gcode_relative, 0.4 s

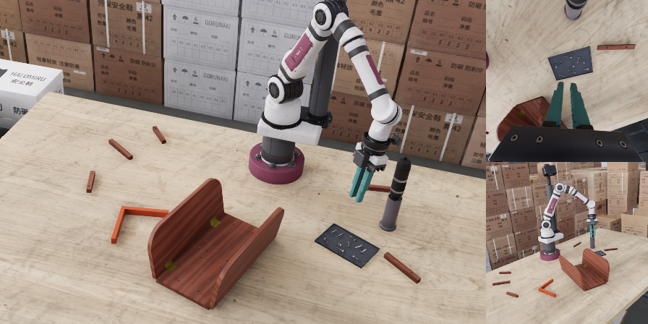R 261 255 163, 12 -11 -99, 71 71 1, 13. Camera 1606 226 1195, -79 -16 -59, -25 97 7

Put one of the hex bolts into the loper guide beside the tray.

G91 G1 X-6.2 Y-15.1 Z-81.1 A0.5 B0.7 C3.8 S13.1
